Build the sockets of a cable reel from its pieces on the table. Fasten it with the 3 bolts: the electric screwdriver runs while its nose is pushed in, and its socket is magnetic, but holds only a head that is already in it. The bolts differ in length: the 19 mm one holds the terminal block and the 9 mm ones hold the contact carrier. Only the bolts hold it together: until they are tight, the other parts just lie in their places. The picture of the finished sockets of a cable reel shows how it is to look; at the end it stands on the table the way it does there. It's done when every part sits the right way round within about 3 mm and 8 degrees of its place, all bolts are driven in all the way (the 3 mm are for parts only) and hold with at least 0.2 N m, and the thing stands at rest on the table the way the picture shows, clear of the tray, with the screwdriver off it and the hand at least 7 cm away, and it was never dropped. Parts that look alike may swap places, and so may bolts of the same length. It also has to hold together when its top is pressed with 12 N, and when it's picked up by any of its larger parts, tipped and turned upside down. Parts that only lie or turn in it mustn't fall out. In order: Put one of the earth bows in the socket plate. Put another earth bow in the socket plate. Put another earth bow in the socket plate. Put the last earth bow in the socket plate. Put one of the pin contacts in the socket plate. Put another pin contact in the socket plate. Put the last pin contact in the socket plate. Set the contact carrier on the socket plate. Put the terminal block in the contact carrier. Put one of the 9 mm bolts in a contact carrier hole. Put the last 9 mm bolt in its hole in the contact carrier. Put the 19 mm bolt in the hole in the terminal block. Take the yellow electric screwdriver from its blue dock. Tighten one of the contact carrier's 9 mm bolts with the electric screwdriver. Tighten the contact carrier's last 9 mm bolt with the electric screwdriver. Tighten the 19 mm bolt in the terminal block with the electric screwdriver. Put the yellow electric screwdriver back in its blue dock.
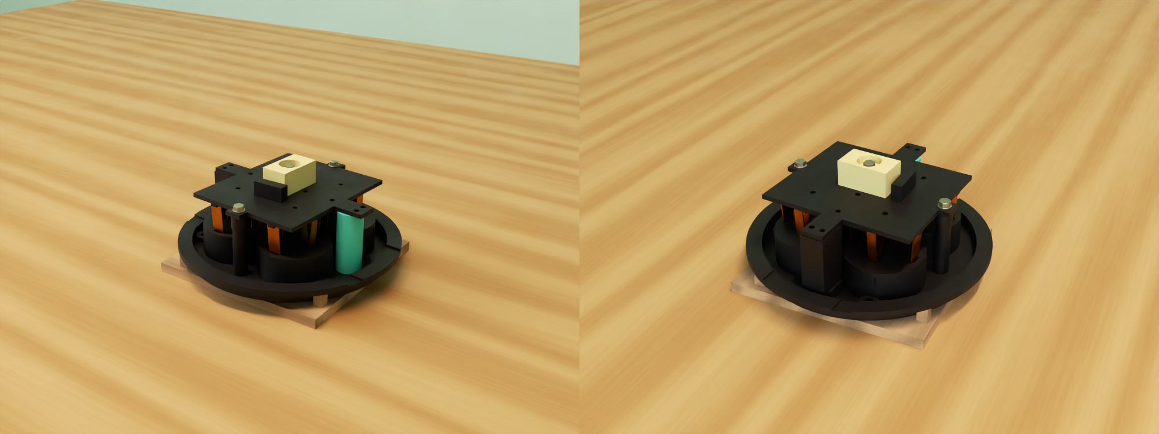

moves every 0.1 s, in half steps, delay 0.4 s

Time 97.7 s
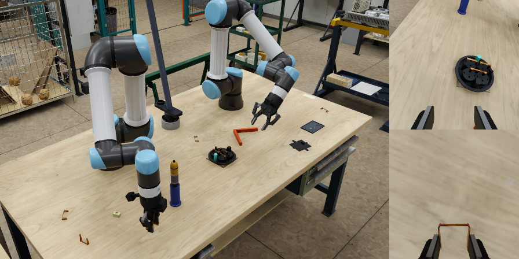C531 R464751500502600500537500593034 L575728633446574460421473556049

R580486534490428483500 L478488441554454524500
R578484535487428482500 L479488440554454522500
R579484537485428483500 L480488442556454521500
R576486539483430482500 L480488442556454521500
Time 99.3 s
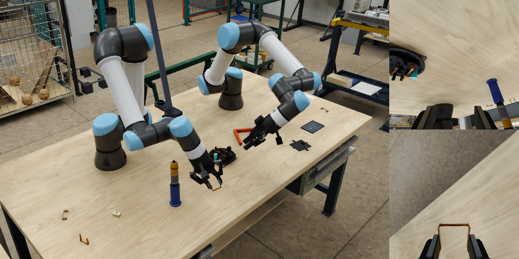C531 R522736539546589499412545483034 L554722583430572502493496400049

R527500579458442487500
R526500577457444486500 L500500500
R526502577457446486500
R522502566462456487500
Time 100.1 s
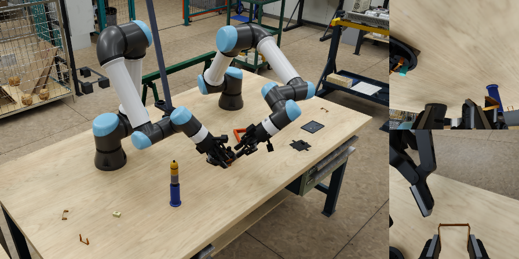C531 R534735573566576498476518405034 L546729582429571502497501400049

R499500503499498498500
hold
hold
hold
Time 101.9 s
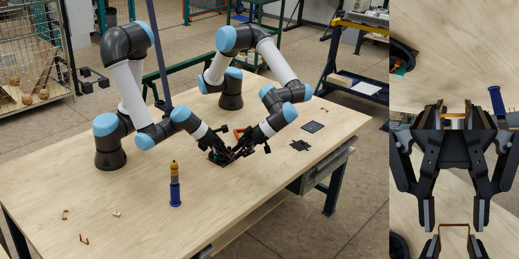C531 R537735582570571498497501400034 L544731582429571502498501400048

L500500500500500500491
hold
hold
hold
hold
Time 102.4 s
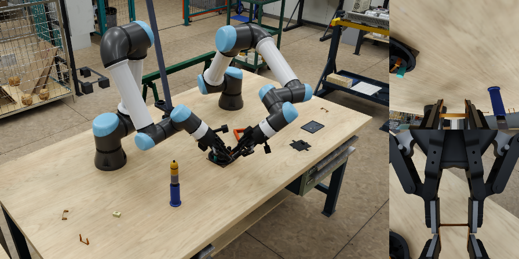C531 R537735582570571498497501400034 L544731582430571502498501400035

R500500500500500500515
R500500500500500500513
hold
hold
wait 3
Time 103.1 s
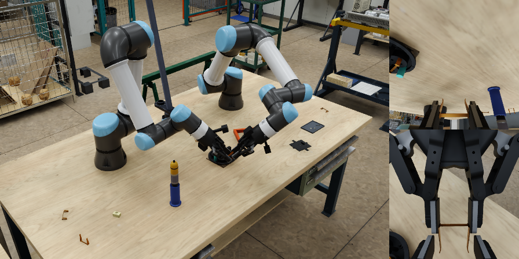C531 R537735582570571498497501400048 L544731582430571502498501400035

R496494500
R489488502
R482480501
R478478501
R482480501
R488488500
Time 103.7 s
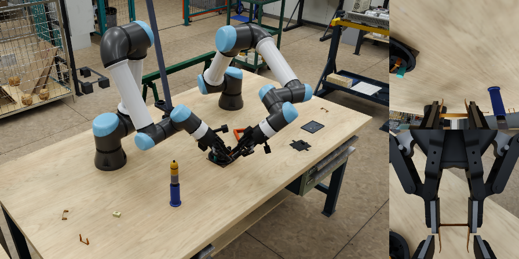C531 R537734582570571498497501400047 L544731582430571502498501400035

R496494500
R498498501
hold
hold
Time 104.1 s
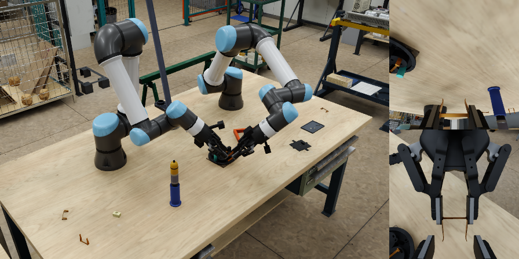C531 R533730583571571498497501400047 L544731582430571502498501400035

hold
hold
hold
hold
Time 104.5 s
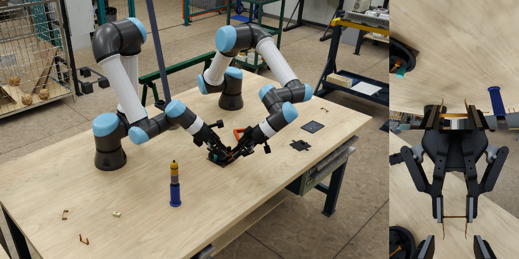C531 R532729583570571498497501400047 L544731582430571502498501400035

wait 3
R499500498500500500505 L501500502
R489496493496498505500 L500502516503494494500
R475490485491498508500 L500504535504484484500
R452480470485494514500 L497504562506470471500
R433472456479492519500 L496506585510456462500
R421466448475490524500 L496506600507448457500
R418466446474490527500 L496510604504444456500
R419462448475490528500 L498512603499442459500
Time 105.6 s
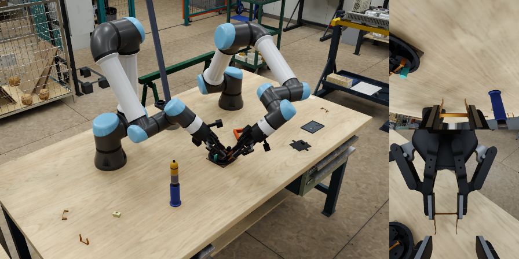C531 R530728581569573497498497400052 L544732586433574500503503400035

R418462450476490530500 L500514599495444464500
R418462450478488529500 L501528578496456472500
R417464449478488529500 L500542551496472481500
R415466445476488530500 L500542528498486489500
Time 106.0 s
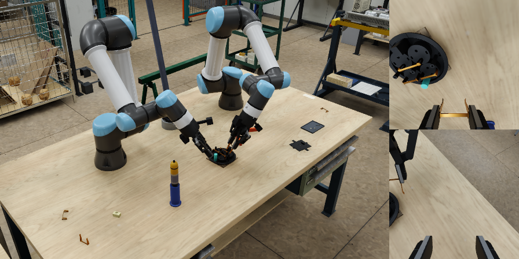C531 R514722570558581488507481402052 L543734605460590485540503408035

R417470444479488531500 L499530510
R414476444480488533500 L499518503
R409482442478488534500
R411492443480488533500
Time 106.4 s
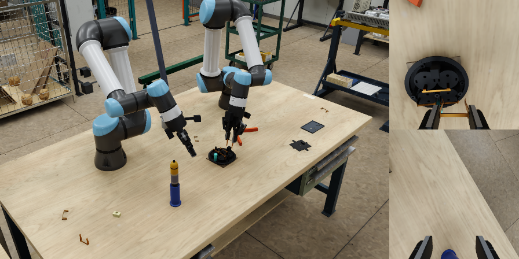C531 R496714560543588478521467408052 L543740622486595473566489426035

R416502443481488534500
R417514444481488534500
R415522445482488533500
R413532446484488532500
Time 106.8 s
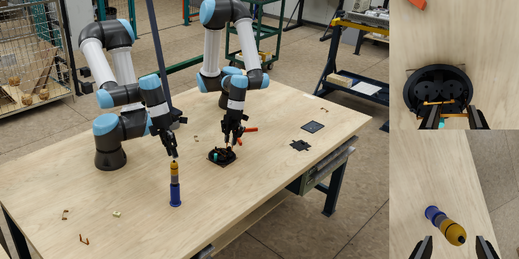C531 R478709548526591467538459417052 L543744624488595472567487427035

R416538447484488532500
R420544449485488534500
R422548453487490533500
R425550454486490531500
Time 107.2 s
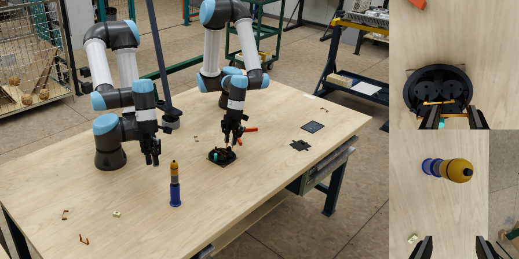C531 R459712536509590457556460427052 L543744624488595473567487427035

R425552451487490533500
R425552451487492533500
R423550452489492532500
R423548452490490534500
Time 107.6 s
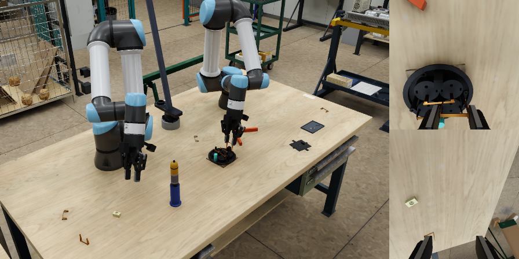C531 R442721525493585448571468437052 L543744624488595473567487427035

R425550451490492534500
R427556450490494531500
R433556453491494528500
R450560462493496520500
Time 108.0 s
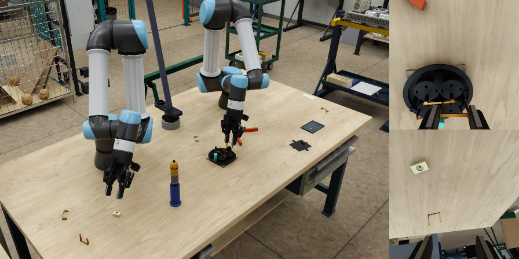C531 R426731514479577440581480445052 L543744624488595473567487427035

R470558471495498512500
R484542481
R493526488
R496514493
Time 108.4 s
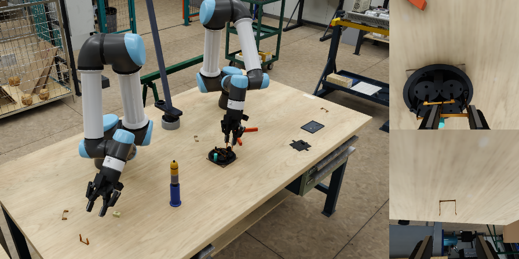C531 R410742504466568435587496451052 L543744624488595473567487427035

hold
R500500500
hold
hold
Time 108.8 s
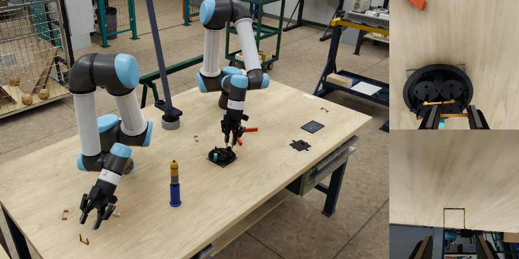C531 R406752500464565433588500452052 L543744624488595473567487427035

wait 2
L500504500
L500510500
L498512501501498502500
L498512501
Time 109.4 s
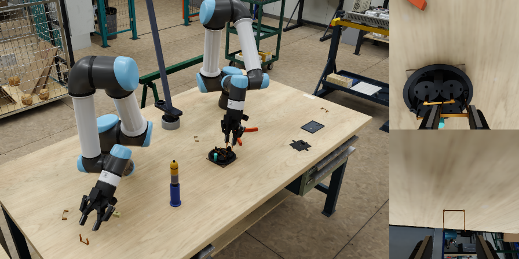C531 R406752499463565433588500452052 L543744624488595473567487427035

L500512500
L501510502498500501500
L501508502
L500508500
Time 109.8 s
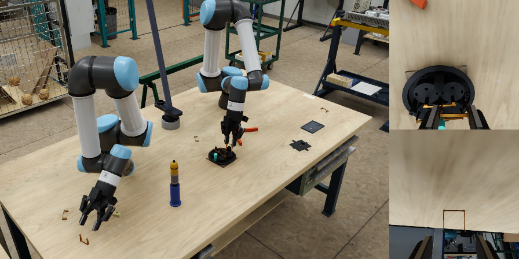C531 R406752499463565433588500452052 L543746624488595473568488428035

L499508498
L500506500
L500504500
L500502500
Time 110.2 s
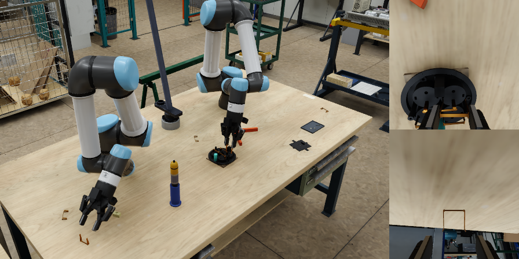C531 R406752499463565433588500452052 L543748624487595472568488428035

L500502500
hold
L500502500
hold
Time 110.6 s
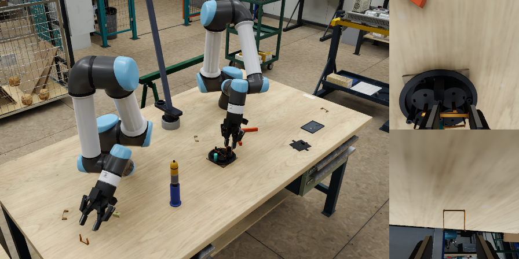C531 R406752499463565433588500452052 L543749624487595472568488428035

L501502502
L500502500502500496500
L496502498510500490500
L494502497514500485500
L493502495515500482500
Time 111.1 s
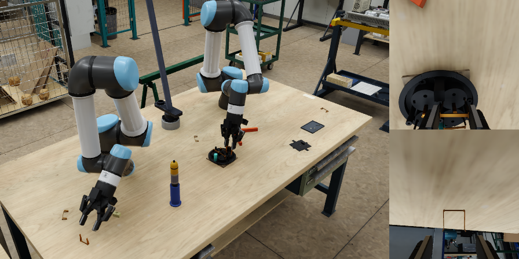C531 R406752499463565433588500452052 L543750624487595472568488428035

L493500495517500481500
L493500495518500480500
L493500495513500483500
L495502499507500492500
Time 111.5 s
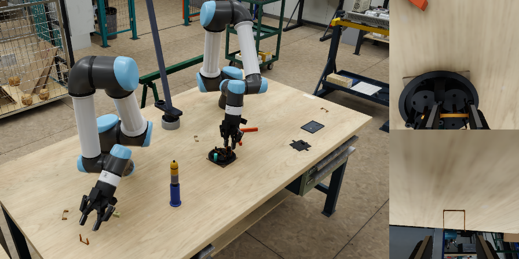C531 R406752499463565433588500452052 L542750623493597478567488427035

L499502498504500500500
L502502496507500508500
L504504495510500510500
L504504495511500512500
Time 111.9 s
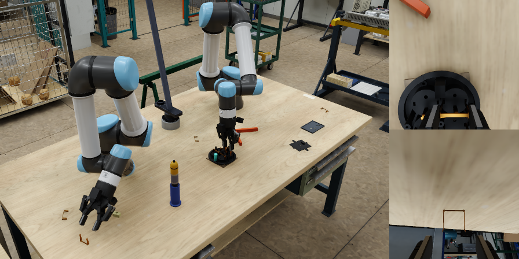C531 R406752499463565433588500452052 L541750622507599490566488426035

L503506498509500508500
L502506499505500504500
L502506499
hold
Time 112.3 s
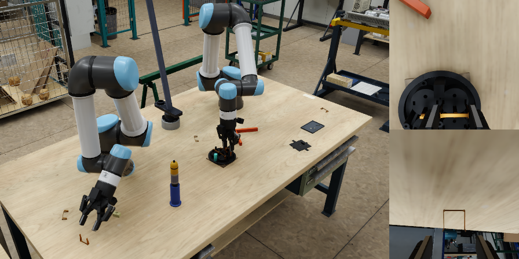C531 R406752499463565433588500452052 L541751622504600495566494425035

hold
hold
hold
hold
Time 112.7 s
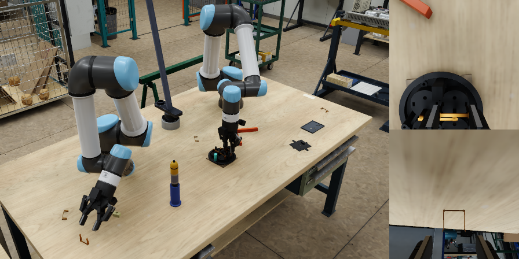C531 R406752499463565433588500452052 L541752621500600500566500425035

hold
L500500500500500500514
L500500500500500500505
hold
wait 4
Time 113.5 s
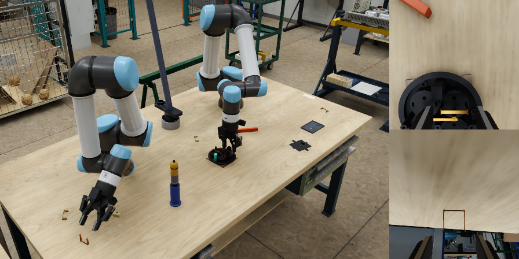C531 R406752499463565433588500452052 L542752621500600500566500425040

L500496500
L500490500
L500482500
L500478500
L499478498
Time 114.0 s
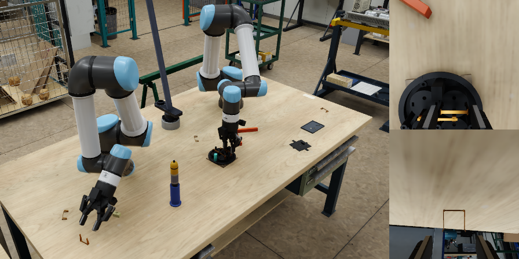C531 R406752499463565433588500452052 L542752621500600500566500425040

L499484498
L500492500
hold
hold
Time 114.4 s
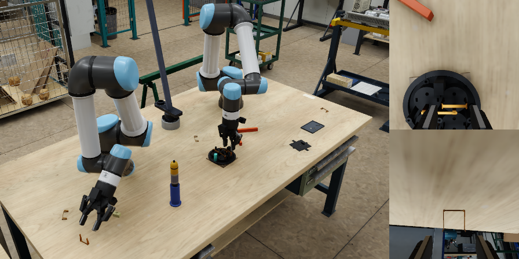C531 R406752499463565433588500452052 L542748621500600499566500425040

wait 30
R498504497
R494510490
R490516483
R486520476500502500500
R485524474
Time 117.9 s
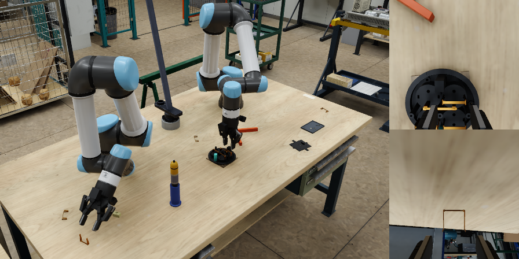C531 R406752499463565433588500452052 L541747621500600500566500425040

R487522478500502500500
R490518483
R494510490
R497504495
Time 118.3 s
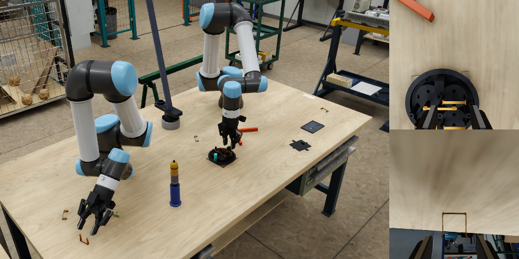C531 R404755496463565433587500451052 L541747621500600500566500425040

hold
hold
R500500500
R500500500500500500478
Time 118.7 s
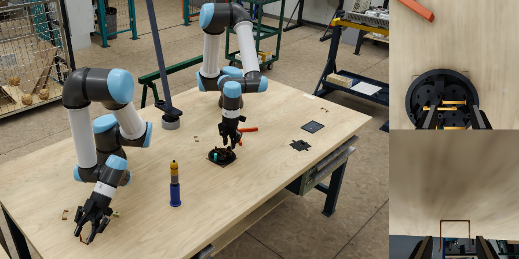C531 R401759492462565434587500450052 L541747621500600500566500425040

hold
hold
hold
hold
hold
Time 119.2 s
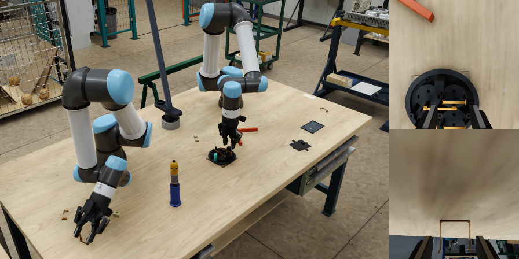C531 R401759492462565434587500450047 L541747621500600500566500425040

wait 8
R500490500 L497490499499500503500
R500474500 L494474497494500506500
R504448502502500499500 L483450491482500520500
R509420508504500495500 L469432483465500539509
R526414524512500489500 L461428476455500549500
R545424546519500482500 L455432475451500554500
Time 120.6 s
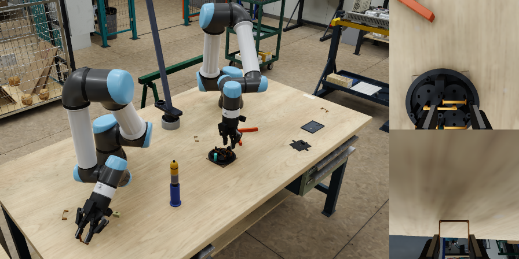C531 R401759492462565434587500450034 L541746621499600499566500425040

R559440563526502478500 L454434476450500557500
R568452569531502473500 L454434476450500557500
R569458571532502472500 L452440470452500556500
R572458572532502472500 L445448460451500554500
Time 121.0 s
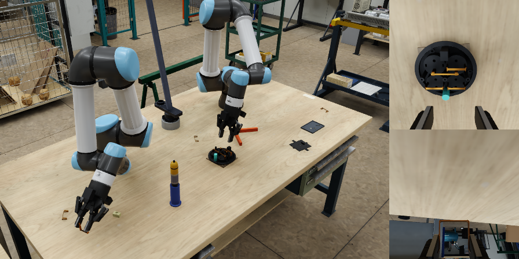C531 R404744494465568436587498451034 L535733618476595478566499425049

R572460569532502472500 L445472458464500542500
R574460568534500471500 L449504460481502523500
R574462568534500471500 L462518467
R573464571534502471500 L474516478
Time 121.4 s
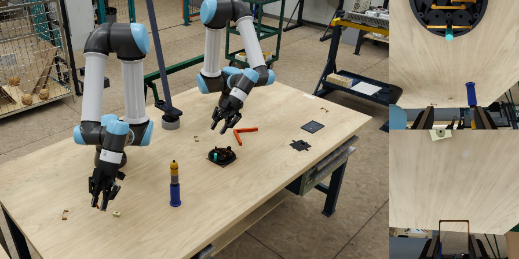C531 R418733508478584451585492449034 L525719612444564448567498426049

R573468571534502471500 L486508487498500504500
R575474570534502471500
R576480571537502472500 L499500498
R579484577537502472500
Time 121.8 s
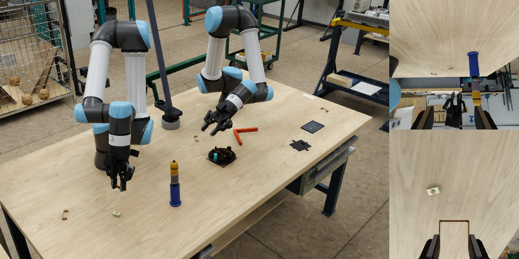C531 R434725523495596471583487445034 L515718604434544439568498426049

R580490578536502470500
R577496573536502470500
R577502573538502471500
R577508573538500471500
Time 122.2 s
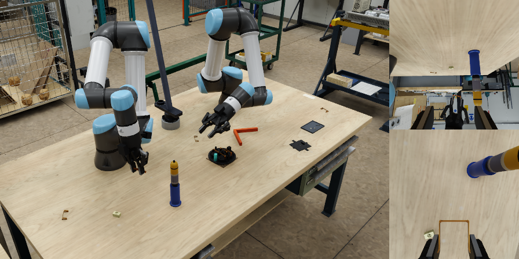C531 R450718539515599494579485440034 L513719602434543438568499426049

R577512573537500472500
R576516571537502472500
R576516571537502472500
R574516568535502473500
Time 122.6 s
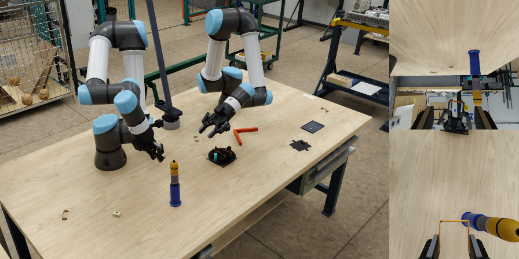C531 R466717556534592518575486435034 L513719602434542438568499426049

R574518572535502473500
R574516572535502473500
R566516566532502475500
R554516554529500478500
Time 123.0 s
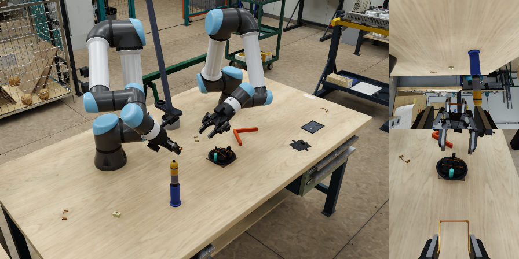C531 R483719572550576540572489431034 L513719602434542438568499426049

R540512537520500483500
R526508522513502490500
R515506510506502494500
hold
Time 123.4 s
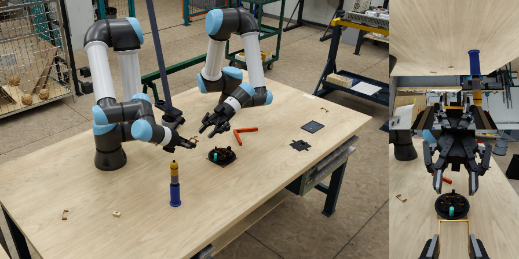C531 R498722588562554556570494428034 L513719602434543438568499426049

R501502497502500499500
hold
hold
hold
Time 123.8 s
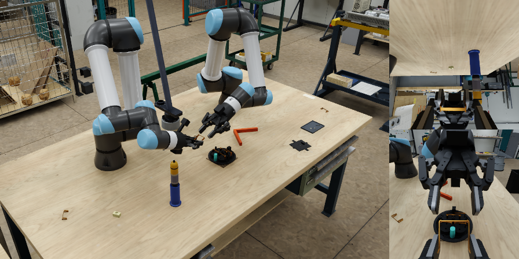C531 R505724594567542561569497428034 L513719602434542438568499426049

hold
L497502499
L491506492499498498500
L486506487
L487506489499498498500
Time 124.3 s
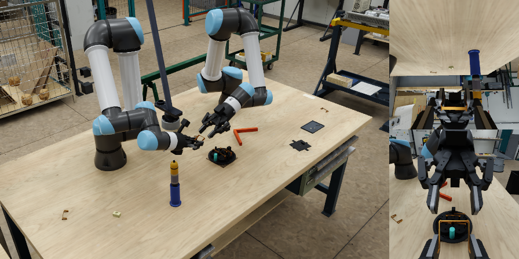C531 R505724594567542562569497428034 L513719602434542438568499426049

L492504493
L495502496
hold
hold
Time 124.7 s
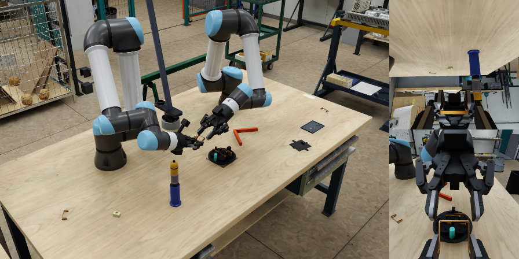C531 R505724594567542562569497428034 L511720600435543438568498427049

L501500502500500500478
hold
L500500500
hold
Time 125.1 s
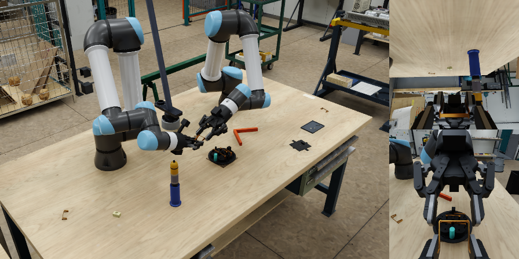C531 R505724594567542562569497428034 L510720599435543437569497427049

hold
L499500498500500500491
hold
R501500502
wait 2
R501500502500500500515
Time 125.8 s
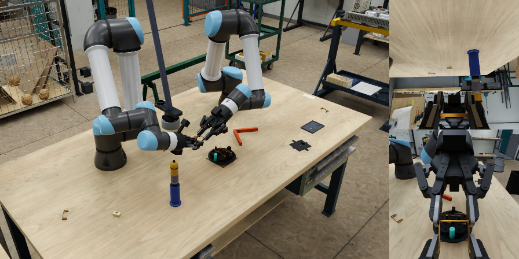C531 R505724594567542562569497428034 L510720599435543437569497427035

R501500502500500500513
hold
L500500500
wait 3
R494496494
